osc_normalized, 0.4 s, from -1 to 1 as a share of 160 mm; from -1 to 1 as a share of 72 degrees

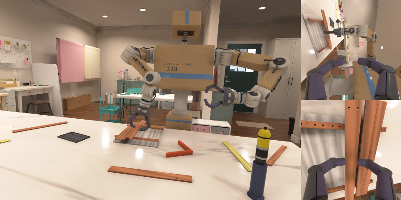R 382 -204 48, 2 -25 -97, 4 -97 25, 21, tips 0 -19 129, 0 18 130. L 310 146 259, 0 -100 0, 0 0 100, 30, tips 0 24 130, 0 -23 130. Base. Camera 1321 96 378, -96 -23 -16, -24 97 4

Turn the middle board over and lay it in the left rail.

[-0.123, -0.089, -0.075, -0.120, -0.014, 0.002, 0.91, 0.000, 0.000, 0.000, 0.000, 0.000, 0.000, 0.000, 0.002, 0.000, 0.000, 0.000, 0.000, 0.53, 0.000, 0.000, 0.000, 0.000, 0.000, 0.000, 0.000, 0.000, 0.000]
